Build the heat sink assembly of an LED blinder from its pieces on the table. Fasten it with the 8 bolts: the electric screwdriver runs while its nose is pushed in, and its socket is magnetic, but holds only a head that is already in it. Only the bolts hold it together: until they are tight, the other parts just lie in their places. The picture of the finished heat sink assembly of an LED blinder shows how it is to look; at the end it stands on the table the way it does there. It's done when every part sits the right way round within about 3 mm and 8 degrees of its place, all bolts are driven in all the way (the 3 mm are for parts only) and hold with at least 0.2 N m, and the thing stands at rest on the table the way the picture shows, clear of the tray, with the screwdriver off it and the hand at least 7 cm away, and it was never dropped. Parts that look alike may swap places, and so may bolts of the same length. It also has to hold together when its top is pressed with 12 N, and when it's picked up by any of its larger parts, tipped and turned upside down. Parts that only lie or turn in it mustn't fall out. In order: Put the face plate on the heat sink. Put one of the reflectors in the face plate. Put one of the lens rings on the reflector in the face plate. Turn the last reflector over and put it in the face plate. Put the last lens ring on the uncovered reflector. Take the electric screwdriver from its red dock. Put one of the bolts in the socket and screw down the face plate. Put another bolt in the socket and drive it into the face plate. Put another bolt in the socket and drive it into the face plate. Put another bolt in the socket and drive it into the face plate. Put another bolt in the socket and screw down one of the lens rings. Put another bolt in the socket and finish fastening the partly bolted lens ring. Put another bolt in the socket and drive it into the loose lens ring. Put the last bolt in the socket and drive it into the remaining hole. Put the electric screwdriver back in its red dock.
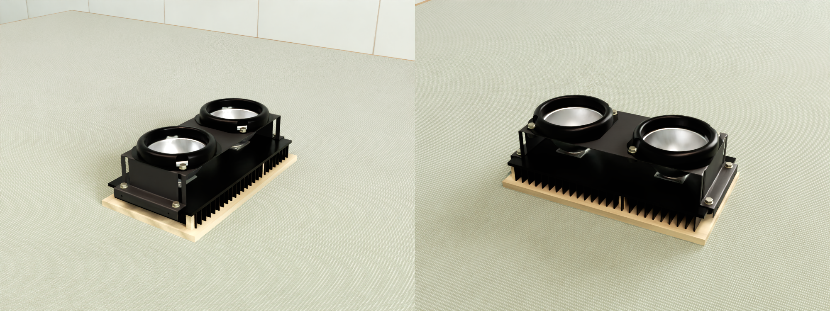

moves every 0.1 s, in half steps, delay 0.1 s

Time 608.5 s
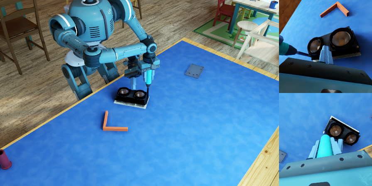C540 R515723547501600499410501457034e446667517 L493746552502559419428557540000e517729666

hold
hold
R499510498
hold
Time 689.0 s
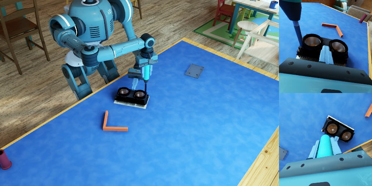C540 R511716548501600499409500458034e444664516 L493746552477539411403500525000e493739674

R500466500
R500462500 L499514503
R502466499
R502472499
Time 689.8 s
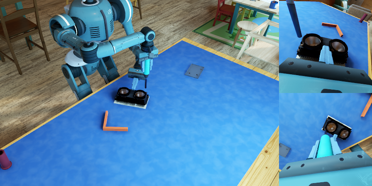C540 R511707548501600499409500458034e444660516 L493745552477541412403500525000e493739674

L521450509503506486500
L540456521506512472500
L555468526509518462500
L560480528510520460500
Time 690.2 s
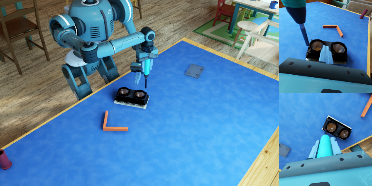C540 R511707548501600499409500458034e444659516 L498735555478546414406512531000e500737672

L563488531510522460500
L564492533510524460500
L567496534510526460500
L566498532509526462500
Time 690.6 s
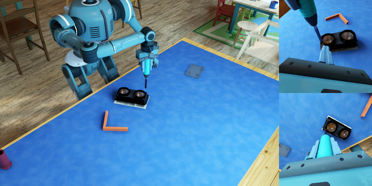C540 R511707548501600499409500458034e444660516 L512733562480559422419535547000e516729674

L566500532510528464500
L566502532512530463500
L563502531512530463500
L563504529512530465500
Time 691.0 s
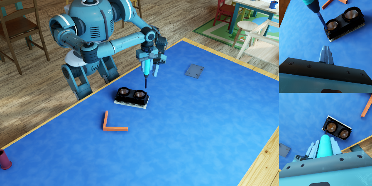C540 R511707548501600499409500458034e444660516 L526733569482570431443550565000e527719678

L563506531513532467500
L566508532513534467500
L566508532512536470500
L566508532512536470500
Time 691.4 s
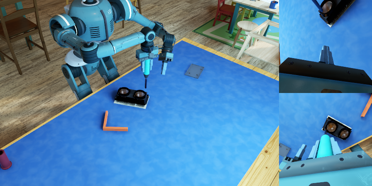C540 R511707548501600499409500458034e444660516 L540735575485579441473554580000e533711679

L567510534513536472500
L564510533514536471500
L563508531515538473500
L565508531514540475500
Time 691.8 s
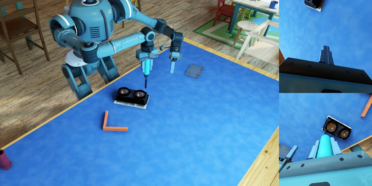C540 R511707548501600499409500458034e444660516 L554736582488587453507548587000e538705678

L566510532515540477500
L566512532515540477500
L564512533515540479500
L564512533516540481500
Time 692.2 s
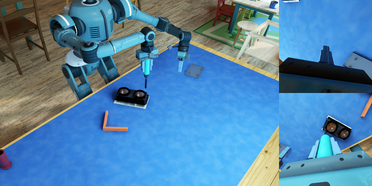C540 R511707548501600499409500458034e444660516 L566738588491593464535537586000e541701675

L563514531516542481500
L565516531515542483500
L566518532516542485500
L565520535518542486500
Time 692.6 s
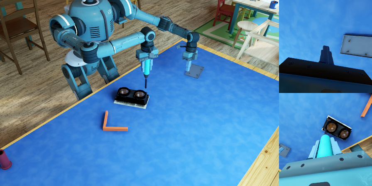C540 R511707548501600499409500458034e444660516 L582742596494597478566520572000e544697671

L566522532518544486500
L565526531517542489500
L560532528516540492500
L552538529514536492500
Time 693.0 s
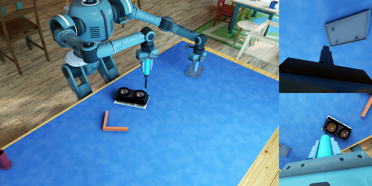C540 R511707548501600499409500458034e444660516 L594746602497600491585507553000e546694663

L538540522510526494500
L522538513507516495500
L508528505
L503518501
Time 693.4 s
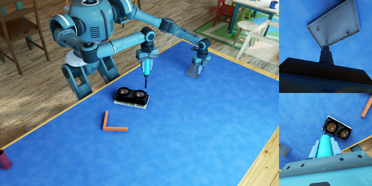C540 R511707548501600499409500458034e444660516 L602755606500600500594500535000e546693657

hold
hold
hold
hold
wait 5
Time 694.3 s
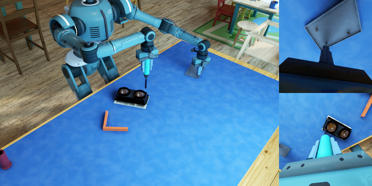C540 R511707548501600499409500458034e444660516 L602756606500600500594500535000e546694656

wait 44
L500502500
L498504501
L498508501
L501512502
L501514502
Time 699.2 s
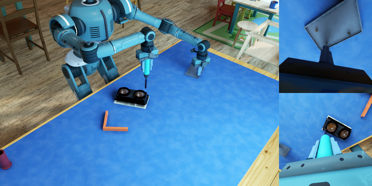C540 R511707548501600499409500458034e444660516 L602757606500600500594500535000e546694656

L498512501
L498508501
L497504503
L497500508
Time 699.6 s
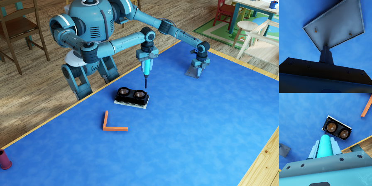C540 R511707548501600499409500458034e444660516 L602759607500600500594500535000e546695656

L496500512
L497500514
L495500515
L494500513
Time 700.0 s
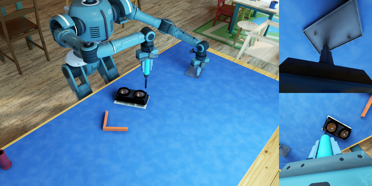C540 R511707548501600499409500458034e444660516 L601759609500600500594500535000e545696659

L494500513
hold
L500498500
L502494495
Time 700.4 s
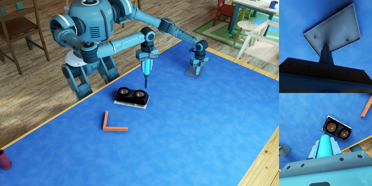C540 R511707548501600499409500458034e444660516 L601759611500600500594500535000e545696662

L500486496
L500484500
L503486501
L502490499500500500514
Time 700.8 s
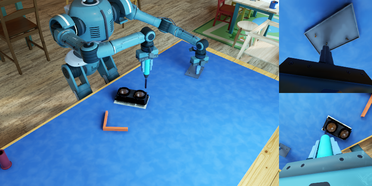C540 R511707548501600499409500458034e444660516 L601757611500600500594500535000e546695662

L500494500500500500509
L500498500
hold
hold
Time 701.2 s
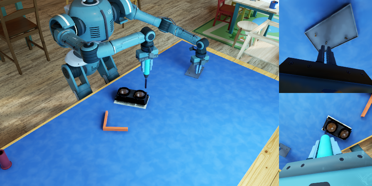C540 R511707548501600499409500458034e444660516 L601756610500600500594500535008e546695662

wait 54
L498504501500502500500
L498506501500504500500
L499508503500506500500
L499508503500506500500
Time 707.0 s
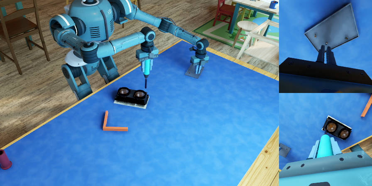C540 R511707548501600499409500458034e444660516 L601757611500600500594500534008e546695662

L499508503500506500500
L500508500
L500508500
L499508498
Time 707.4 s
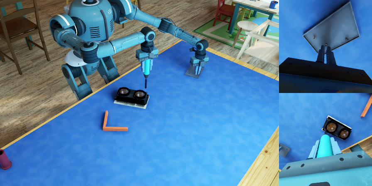C540 R511707548501600499409500458034e444660516 L601759611500600500595500530008e545696662

L500508500
L500508500
L500508500
L500506500
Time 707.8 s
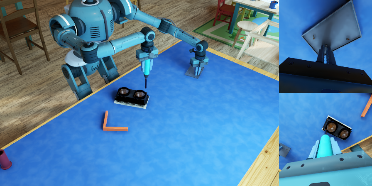C540 R511707548501600499409500458034e444660516 L601760611500600500595500530008e545696661

hold
L500500500
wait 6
L500500500500500500497
hold
hold
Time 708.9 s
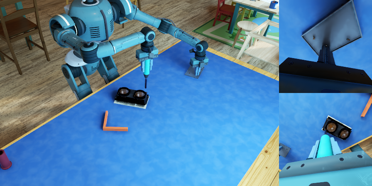C540 R511707548501600499409500458034e444660516 L601761611500600500595500530002e545696661

L500500500500500500497
hold
hold
L500500500500500500505
hold
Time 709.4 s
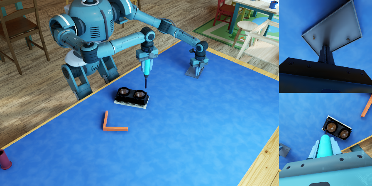C540 R511707548501600499409500458034e444660516 L601761611500600500595500530002e545696661

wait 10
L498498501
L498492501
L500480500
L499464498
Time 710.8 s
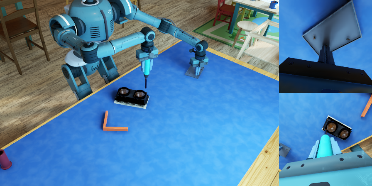C540 R511707548501600499409500458034e444660516 L601760611500600500595500530002e545696661

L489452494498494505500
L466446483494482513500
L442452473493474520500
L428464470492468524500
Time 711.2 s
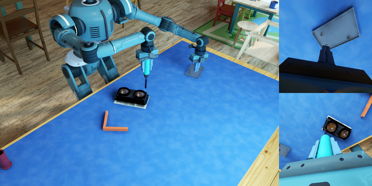C540 R511707548501600499409500458034e444660516 L596750608495600497592506538002e546694663

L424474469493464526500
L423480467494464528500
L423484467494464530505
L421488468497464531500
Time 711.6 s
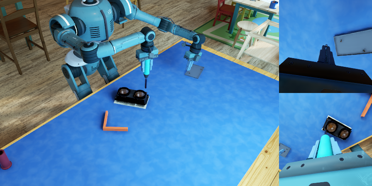C540 R511707548501600499409500458034e444660516 L582745602480598490580522556003e545696666

L421490468497466531500
L423490467500466532500e490518506
L423490467502466533500
L423490467502468533500
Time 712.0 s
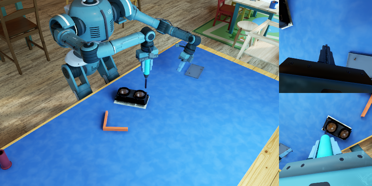C540 R511707548501600499409500458034e444660516 L566742596463591481556538573002e543701667

L421492468504468533500
L422492470505468535500
R500496500 L422492470507470536500
R498492501 L423492467508472538500
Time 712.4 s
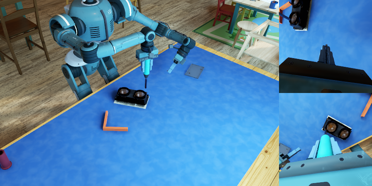C540 R511707548501600499409500458034e444660516 L547740588446579472523546586002e540706668

R497482503500498500500 L423492467510474537500
R493470509500496500500 L423494467510474537500
R486458518500490500500 L423494467512476536500
R477452535500480500500 L423492467513476538500
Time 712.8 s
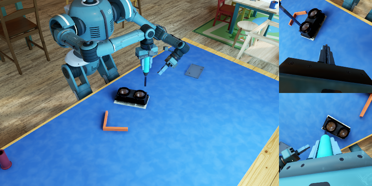C540 R511704548501600499410500457034e444658516 L532739582434567466497543590002e535712667

R467454547500474500500 L425492467513478540500
R459462554500470500500 L426494469515480539500
R455470556500468500500 L426496469515482539500
R457484555500468500500 L426494469515484539500
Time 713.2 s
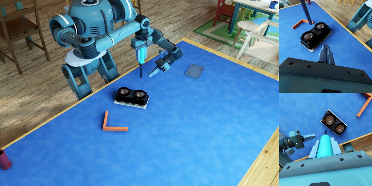C540 R503694559501600499421501439034e443654516 L514737575422549460470527592002e530719665

R465498548500472500500 L429494472517484538500
R477520528501482502500 L436496473516488535500
R490530512501492502500 L448496477513492529500
R496524501 L466498483510494520500
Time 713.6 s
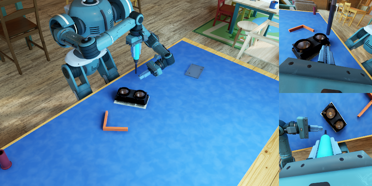C540 R497694567501600499432500427034e443654516 L501736569416533457457508590002e523725663

R500512500 L479498491504496511500
hold
L498498501501500502500
hold
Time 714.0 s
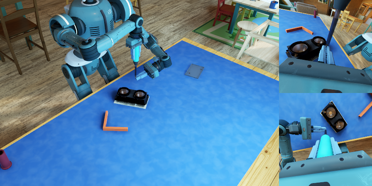C540 R497698567501600500432500427034e443656516 L496736567414527456454500589002e520727662

hold
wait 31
R500500500
R500504500
R499504498
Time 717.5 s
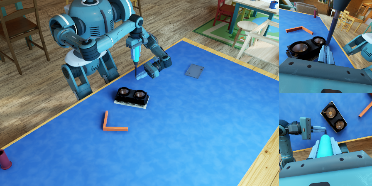C540 R497699567501600499432500427034e443656516 L496735567414527456454499589002e521727662

R499504498
R500504500
R500504500
R500504500 L500500500
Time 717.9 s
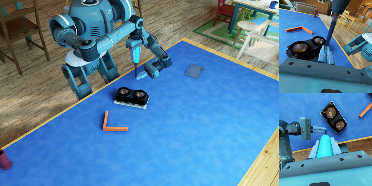C540 R497700567501600499432500427034e443657516 L496736567414527456454499589002e521727662

R500498500
hold
hold
hold
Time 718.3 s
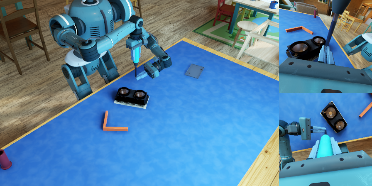C540 R497700567501600500432500427034e443657516 L496736567414527456454499589002e521727662

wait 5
R500498500
R500496500
hold
R500496500
R499498498
R499500498500498500500
R499502498500480500500
R500502500500456500500
